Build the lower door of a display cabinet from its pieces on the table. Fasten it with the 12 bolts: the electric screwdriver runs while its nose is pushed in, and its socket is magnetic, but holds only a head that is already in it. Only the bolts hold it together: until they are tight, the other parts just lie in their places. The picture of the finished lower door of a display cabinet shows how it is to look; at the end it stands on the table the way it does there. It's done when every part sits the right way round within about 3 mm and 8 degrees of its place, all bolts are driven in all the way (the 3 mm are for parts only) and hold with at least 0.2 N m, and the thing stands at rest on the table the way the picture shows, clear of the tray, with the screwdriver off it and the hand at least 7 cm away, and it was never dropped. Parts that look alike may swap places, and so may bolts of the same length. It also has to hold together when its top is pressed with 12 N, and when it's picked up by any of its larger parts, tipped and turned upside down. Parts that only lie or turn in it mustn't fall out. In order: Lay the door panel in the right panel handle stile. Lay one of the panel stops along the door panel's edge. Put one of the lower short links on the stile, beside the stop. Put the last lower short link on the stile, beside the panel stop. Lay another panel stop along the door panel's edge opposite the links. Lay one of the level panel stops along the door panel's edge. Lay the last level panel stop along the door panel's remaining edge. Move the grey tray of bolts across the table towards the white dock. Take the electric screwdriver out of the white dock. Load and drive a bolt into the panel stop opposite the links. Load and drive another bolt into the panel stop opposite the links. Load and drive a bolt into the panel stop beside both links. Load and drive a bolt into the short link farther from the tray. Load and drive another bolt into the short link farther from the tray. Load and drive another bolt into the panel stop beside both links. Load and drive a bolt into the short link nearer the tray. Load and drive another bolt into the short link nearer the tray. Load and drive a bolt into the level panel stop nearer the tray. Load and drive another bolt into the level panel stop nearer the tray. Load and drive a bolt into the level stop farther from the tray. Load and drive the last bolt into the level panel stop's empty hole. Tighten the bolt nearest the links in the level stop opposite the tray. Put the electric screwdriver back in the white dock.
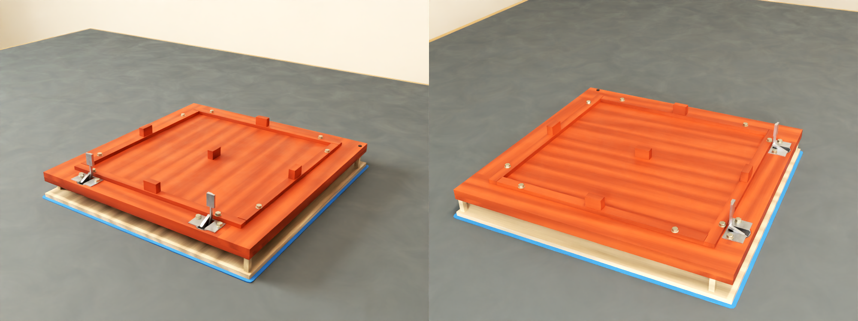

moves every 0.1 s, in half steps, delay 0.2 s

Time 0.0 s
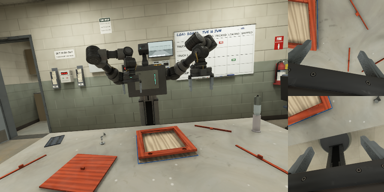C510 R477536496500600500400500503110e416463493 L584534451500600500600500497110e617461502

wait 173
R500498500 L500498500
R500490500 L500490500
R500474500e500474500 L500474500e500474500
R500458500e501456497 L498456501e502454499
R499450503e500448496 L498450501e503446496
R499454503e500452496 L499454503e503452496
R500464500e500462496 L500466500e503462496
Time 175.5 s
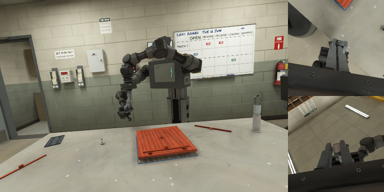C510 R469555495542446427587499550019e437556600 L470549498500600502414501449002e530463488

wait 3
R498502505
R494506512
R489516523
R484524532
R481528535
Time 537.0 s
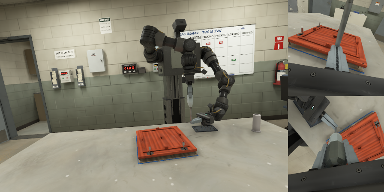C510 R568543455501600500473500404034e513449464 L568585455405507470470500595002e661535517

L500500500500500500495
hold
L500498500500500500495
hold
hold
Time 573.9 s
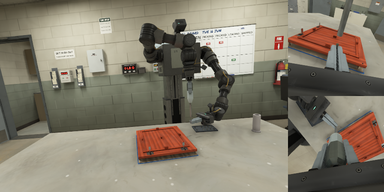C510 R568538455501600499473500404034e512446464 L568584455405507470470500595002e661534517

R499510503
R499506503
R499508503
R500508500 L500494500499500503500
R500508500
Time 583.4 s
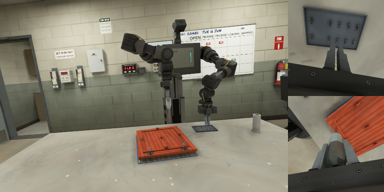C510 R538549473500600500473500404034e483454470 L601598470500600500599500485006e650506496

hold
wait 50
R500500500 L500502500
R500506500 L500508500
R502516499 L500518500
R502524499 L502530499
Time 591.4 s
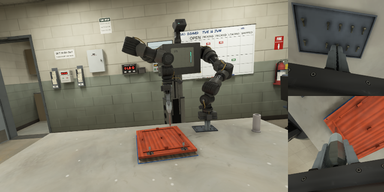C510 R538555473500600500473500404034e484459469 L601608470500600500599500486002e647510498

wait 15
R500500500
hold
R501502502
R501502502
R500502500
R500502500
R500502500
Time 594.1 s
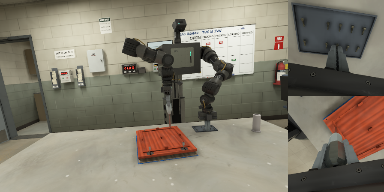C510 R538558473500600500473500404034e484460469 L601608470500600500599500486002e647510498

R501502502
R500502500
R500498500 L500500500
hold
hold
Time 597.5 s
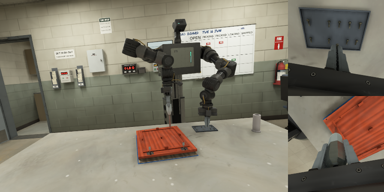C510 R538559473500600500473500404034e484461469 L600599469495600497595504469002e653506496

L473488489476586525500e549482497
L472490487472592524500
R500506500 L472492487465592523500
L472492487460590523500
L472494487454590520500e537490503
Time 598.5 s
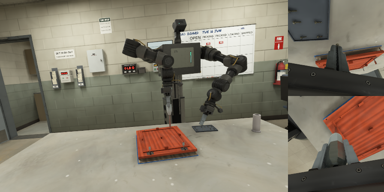C510 R538559473500600500473500404034e484462469 L586594463444581481475462411002e671501497

R500506500 L473488486426568511500e509526514
L473490489423566510500e513544523
L474488488418560508500e510548526
L476488487413556508500e503548525
L477488489410550507500e497550526
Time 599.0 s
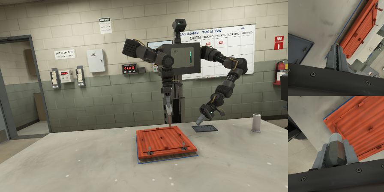C510 R538559473500600500473500404034e484462469 L579591460424559474444419480002e673507500

R498506501 L475488490408546506500
L474486488407540504500e478546524
L475488490405534505500
L477488489402530504500
L478488491404524503500
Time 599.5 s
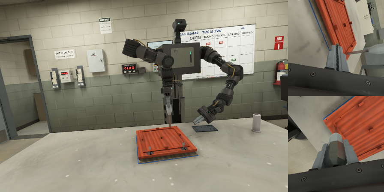C510 R538559473500600500473500404034e484462469 L572587457410532470456437564002e669519506

R500506500 L482488491417516502500
L487492495433512503500
L489494496453508503500
L493496499470504501500
L496498497485500501500
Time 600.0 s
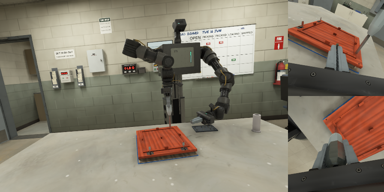C510 R538560473500600500473500404034e485462469 L569585455405510470469491595002e659528512

hold
L500500500
L500500500500500500500
R500506500
hold
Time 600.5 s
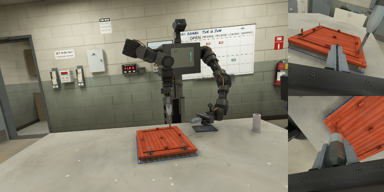C510 R538560473500600500474500404034e484462469 L568584455405507470470500595002e655531514

R500506500
hold
hold
R500506500
hold
hold
R500506500
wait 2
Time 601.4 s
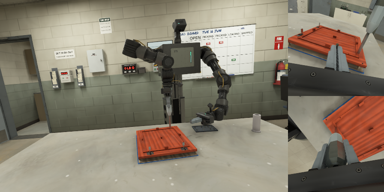C510 R538560473500600500473500404034e484462469 L568584455405507470470500595002e655532514

hold
hold
hold
hold
hold
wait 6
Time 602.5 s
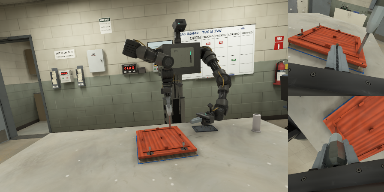C510 R538560473500600500473500404034e484462469 L568584455405507470470500595002e655532514

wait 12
R500502500
R500498500
R500486500
R502474499
R502458499
R503446501
R512442497
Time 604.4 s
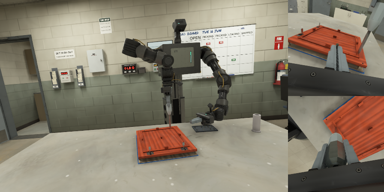C510 R538557473500600500473500404034e484459469 L568585455405507470470500595002e655532514

R526444485
R547452473
R564460463e561464484
R576462455
R581462451
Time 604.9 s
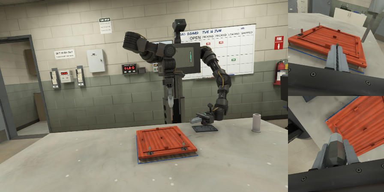C510 R543544470500600500473500404034e487451469 L568584455405507470470500595002e655532514

R580464453497500499500
R572466457e574470492
R557472466e564462499
R541480478
R520490491
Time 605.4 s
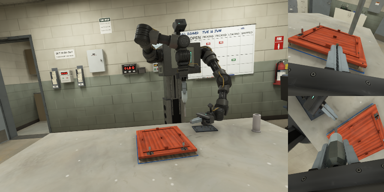C510 R564535457500600500473500404034e510442465 L568584455405507470470500595002e654532514

hold
hold
hold
R501498502
hold
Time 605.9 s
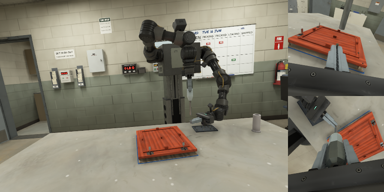C510 R568533455500600499473499404034e512440465 L568584455405507470470500595002e654532514

hold
hold
hold
hold
hold
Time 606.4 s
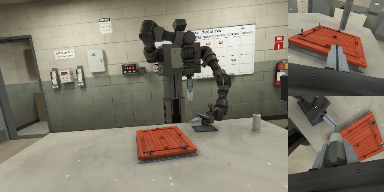C510 R568533455500600499473499404034e512441465 L568584455405507470470500595002e654532514

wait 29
R501500502
R502510499
R502520499
R502530499e509516496
R501534502
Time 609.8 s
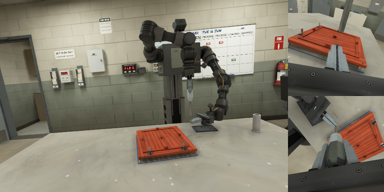C510 R568535455500600499473499404034e513441465 L568584455405507470470500595002e654532514

R501528502
R501516502 L501498502
R500508500
R500508500
R500510500
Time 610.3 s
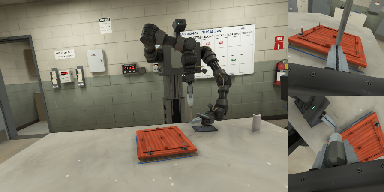C510 R569542455501600500473500404034e514446464 L568585455405507470470500595002e655531514

R500510500
R500508500
hold
R501502502
R501498502
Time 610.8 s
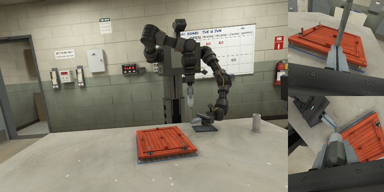C510 R569543455500600500473500404034e514447464 L568585455405508470470500595002e655531514

R499496503
R501496502
hold
hold
R500500500 L500498500
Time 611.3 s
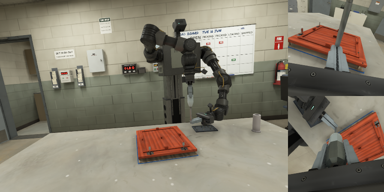C510 R569543455500600500473500404034e514447464 L568585455405507470470500595002e655531514

hold
hold
hold
hold
hold
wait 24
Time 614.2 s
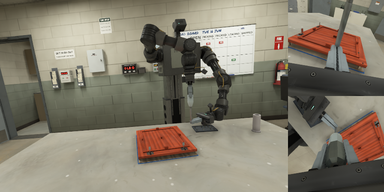C510 R569543455500600499473500404034e514447464 L568585455405507470470500595002e655531514

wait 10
L501498502500500500514
L501498502500500500506
hold
hold
hold
hold
R501498502 L500498500
R501496502 L505498502
R500494500 L512498506501500502500
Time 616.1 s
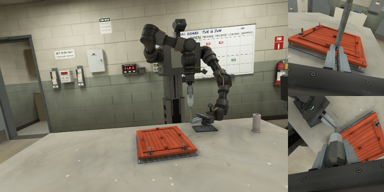C510 R569543455500600499473499404034e514447464 L568585455405507470470500595006e655531514

R494488496 L521498508507500501500
R487484491 L527500510515498499500
R470484479 L531500510530496499500e564476490
R452490465 L532502511547492497500
R431496453 L529502510565488498500
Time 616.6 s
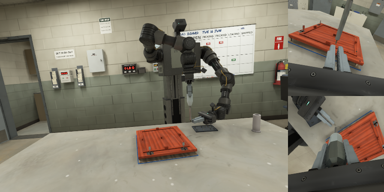C510 R567541454501600499473500404034e513446464 L572584456405509469469493595006e660529513

R417502446e443498511 L527506510583484498500
R411508443 L522508509592478498500
R412510444 L520508510594472498500
R412510444 L523506511595466495500e533458486
R414508444 L525508510593460496500
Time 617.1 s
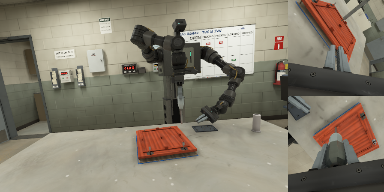C510 R548542441501600500473500404034e500445466 L579586459410531469456437564006e676520509

R415508443 L524506509589456496500
R414510441 L523508511588452494500
R417510442 L526506508585446493500e509474487
R416508445 L527508510582440492500
R414506445e493524499 L525506510577436490500
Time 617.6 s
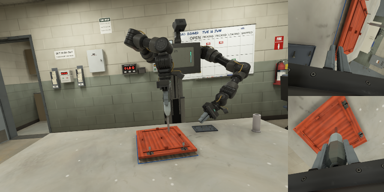C510 R525545426501600500473500404034e489449469 L585588461423558473445419480006e684513507

R415506443 L525504510574432489500
R422508448e509534491 L525504510570428489500
R434508454 L526506512565426487500
R451506468 L526506512561422484500
R469502477 L526508512559416483500
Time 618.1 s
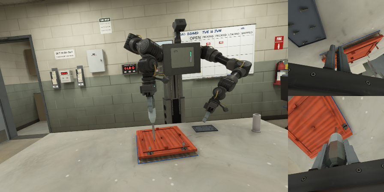C510 R502548410501600500472500404034e489457467 L593590464446582480482466408006e682508505

R488498488 L527504510551414482500e462500480
R496496497 L527504510547412482500
L527502510541410478500
L525502510538408478500e447490481
L526504512531408476500
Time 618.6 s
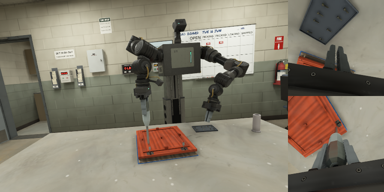C510 R498549407501600500473500404034e492460466 L599591466469594488547504412006e675509502

L525506510526412475500e445478477
R501498502 L520514510520422477500e444468476
L518520505513436481500e449472482
L514524507508454485500
L510526506505472491500
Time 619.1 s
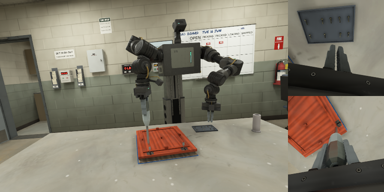C510 R498549407501600500472500404034e492459466 L605593468494600497595505470006e662505497

L504522505503486496500
L503518501
hold
L499504503
hold
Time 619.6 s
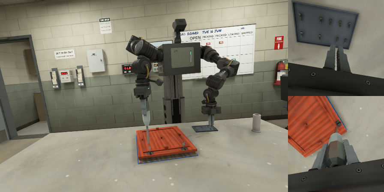C510 R498549407501600500472500404034e492459466 L607599469500600500599500489006e655506497

L501500502
hold
hold
hold
hold
hold
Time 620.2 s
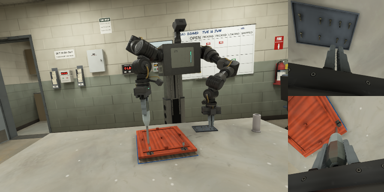C510 R498549407501600500472500404034e492459466 L607599469500600500599500488006e655506497

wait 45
R500500500 L500502500
R500508500 L501510502
R498516501 L501520502500502500500
R498524501 L501528502
R499522498 L500530500498502501500
R501516497 L501530502
R502508499 L501522502
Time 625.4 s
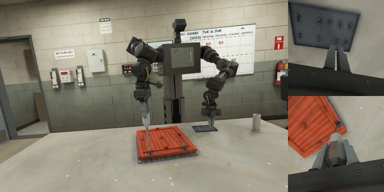C510 R498553407501600500472500404034e493463466 L607604469500600500599500487006e654509498

L502514504
hold
L501502502
hold
L501500502500500500497
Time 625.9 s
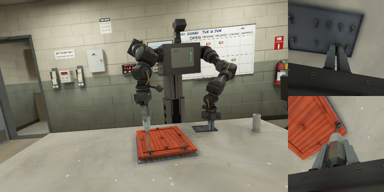C510 R498555407501600500472500404034e493464466 L607608470500600500599500487006e653511499

hold
hold
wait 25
R500498500
R500500500
R501502502
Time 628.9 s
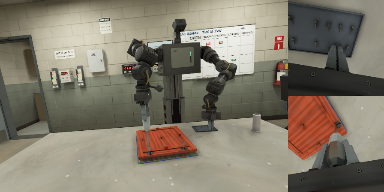C510 R498555407501600500472500404034e493464466 L607608470500600500599500487002e653511499

R501502502
R501502502
R503500501
R502500499
R502500499
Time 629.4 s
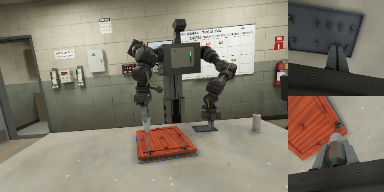C510 R498557407501600500472500404034e493465466 L607608470500600500599500487002e653511499

R500500500
R500500500
R500502500
hold
R500500500
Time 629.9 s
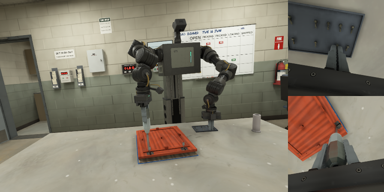C510 R498558406501600500472500404034e494466465 L607608470500600500599500487002e653511499

R500502500
hold
R500498500
hold
hold
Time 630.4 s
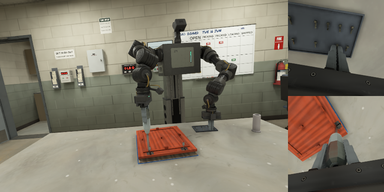C510 R498558407500600500472500404034e494466465 L607608470500600500599500487002e653511499

hold
hold
hold
hold
hold
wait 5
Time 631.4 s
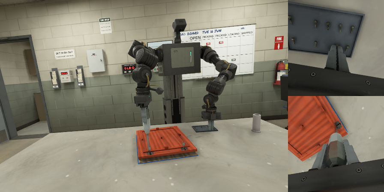C510 R498558407501600500472500404034e494466465 L607608470500600500599500487002e653511499

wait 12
R500500500 L500494500
R500502500 L500486500
R500504500 L500474500498504501500
R500506500e504516498 L499468498499508503500
R500508500 L493464494496522506500
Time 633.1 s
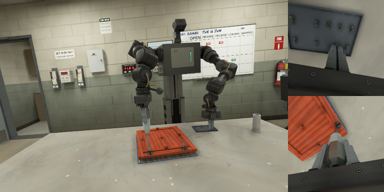C510 R498558407501600500472500404034e494466465 L607605470500600499599500486002e654510498

L486466493494538512500
L480474494488558517500
L475480490483574521500
L471486490478586524500
R500506500 L467490487472592524500
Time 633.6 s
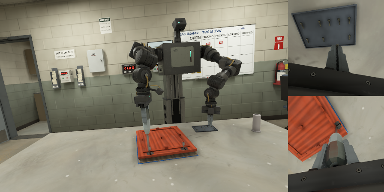C510 R498559407501600500472500404034e495468465 L603597468487599494585508448002e662505497

L465492486465592523500e544488499
L467492487459592522500
R500506500 L465490488454590520500
L465488488449588520500
L466492489446584517500
